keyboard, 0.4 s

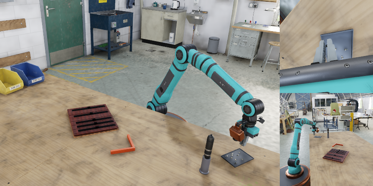R 602 802 1111, 1 100 2, 53 1 -85, 7. Base. Camera 858, 2 43 90, 100 -5 0

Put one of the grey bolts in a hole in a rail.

> d5 f18 s1
